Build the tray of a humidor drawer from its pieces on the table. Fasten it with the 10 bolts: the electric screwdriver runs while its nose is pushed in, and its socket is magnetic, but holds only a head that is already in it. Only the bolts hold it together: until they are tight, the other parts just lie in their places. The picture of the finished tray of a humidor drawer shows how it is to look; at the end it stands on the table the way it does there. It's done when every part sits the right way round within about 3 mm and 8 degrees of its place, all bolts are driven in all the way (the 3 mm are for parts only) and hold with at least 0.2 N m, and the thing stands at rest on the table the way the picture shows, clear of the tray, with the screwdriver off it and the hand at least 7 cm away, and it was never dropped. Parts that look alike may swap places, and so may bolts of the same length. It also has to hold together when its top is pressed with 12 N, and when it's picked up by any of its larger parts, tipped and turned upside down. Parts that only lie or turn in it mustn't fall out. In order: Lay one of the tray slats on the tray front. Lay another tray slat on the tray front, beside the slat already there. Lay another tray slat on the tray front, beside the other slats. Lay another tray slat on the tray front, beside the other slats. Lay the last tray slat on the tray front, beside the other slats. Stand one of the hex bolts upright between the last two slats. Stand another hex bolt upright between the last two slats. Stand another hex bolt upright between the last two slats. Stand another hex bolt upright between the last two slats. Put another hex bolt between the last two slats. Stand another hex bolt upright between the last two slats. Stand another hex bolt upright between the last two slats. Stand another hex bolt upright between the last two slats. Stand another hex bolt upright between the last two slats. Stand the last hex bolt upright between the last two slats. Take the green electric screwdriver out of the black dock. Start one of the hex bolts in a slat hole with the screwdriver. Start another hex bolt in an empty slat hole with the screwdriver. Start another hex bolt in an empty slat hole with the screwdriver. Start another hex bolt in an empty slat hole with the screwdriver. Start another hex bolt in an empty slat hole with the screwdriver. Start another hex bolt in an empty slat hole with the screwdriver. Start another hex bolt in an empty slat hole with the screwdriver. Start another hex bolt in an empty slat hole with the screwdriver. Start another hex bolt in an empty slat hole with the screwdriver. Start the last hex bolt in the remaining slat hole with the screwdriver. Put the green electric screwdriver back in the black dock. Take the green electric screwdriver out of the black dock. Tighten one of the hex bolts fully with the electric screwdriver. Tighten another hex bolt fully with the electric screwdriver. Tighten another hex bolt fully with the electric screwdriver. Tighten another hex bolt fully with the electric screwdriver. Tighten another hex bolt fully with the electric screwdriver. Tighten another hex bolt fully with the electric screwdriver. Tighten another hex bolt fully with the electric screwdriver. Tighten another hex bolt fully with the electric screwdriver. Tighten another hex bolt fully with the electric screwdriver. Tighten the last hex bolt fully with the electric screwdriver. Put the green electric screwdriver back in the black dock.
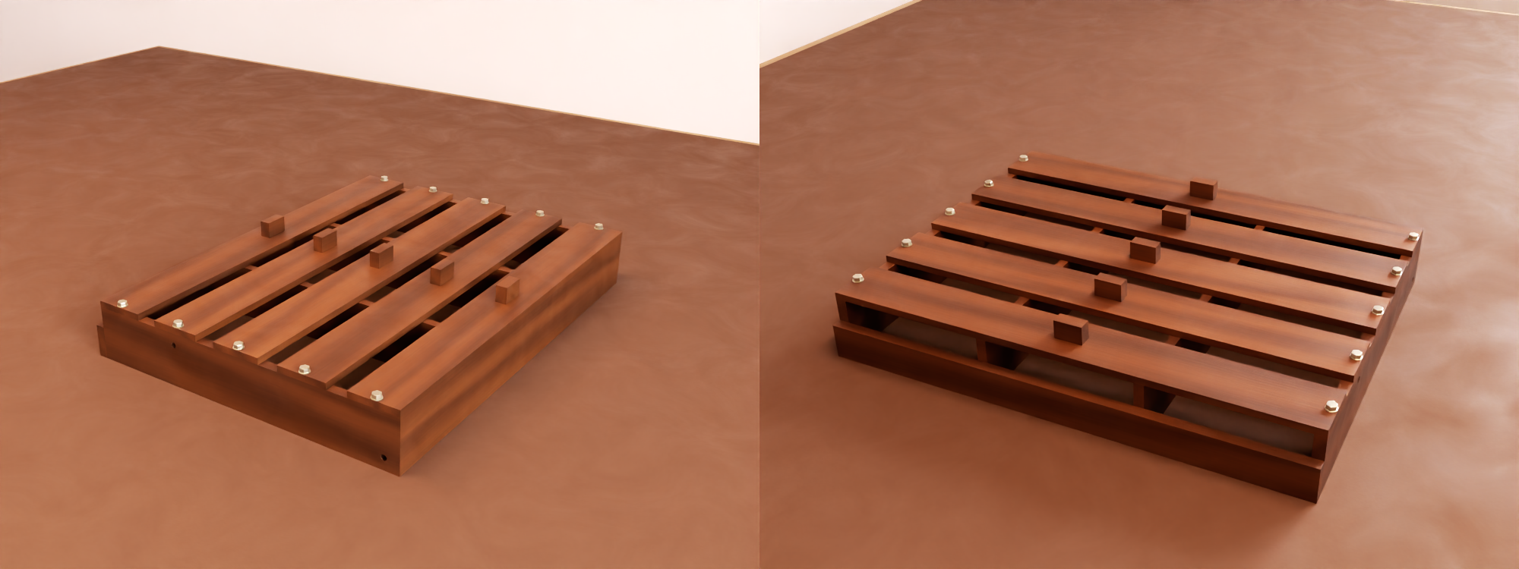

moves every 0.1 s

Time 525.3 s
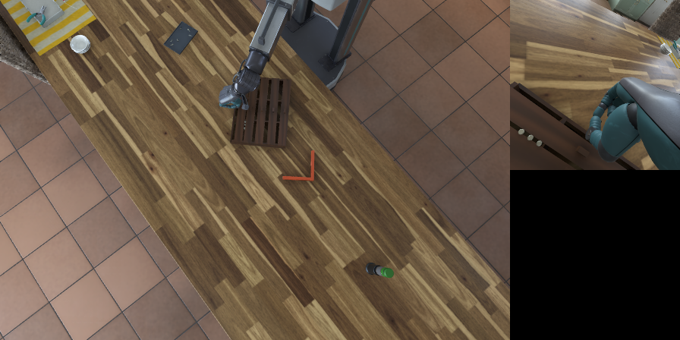C578 R471838391517598494402517507000t518543603i520554603m507533577r492530569l483531562e498780421

R523500459501501499500t500501499
R522500462
R519501466501500500500
R515504473501500500500
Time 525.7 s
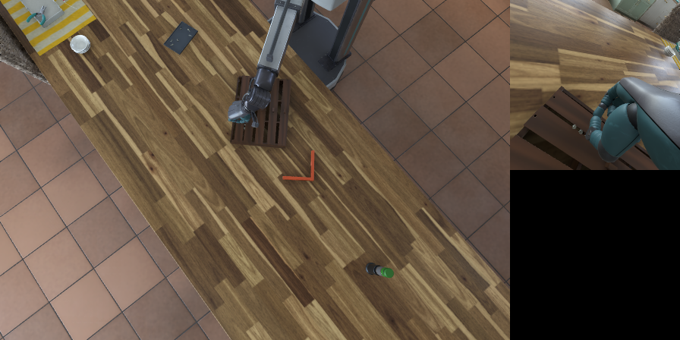C578 R480838376517598496402517508000t518543603i520554603m507533577r492530569l483531562e506780404

R511509481
R507512489
R502511495
R500509499
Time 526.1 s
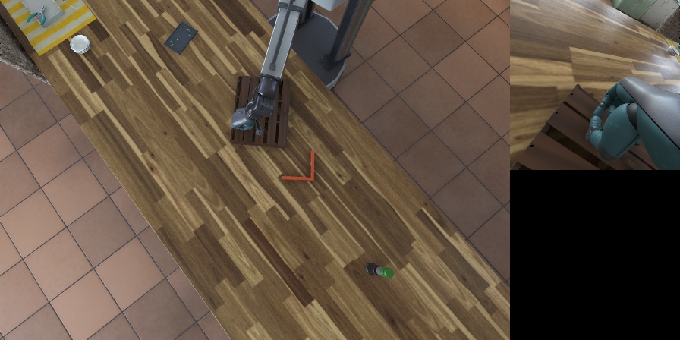C578 R483843371517598496402517509000t518543603i520554603m507533577r492530569l483531562e509784398

hold
hold
hold
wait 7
R499500500t500502499i501498499
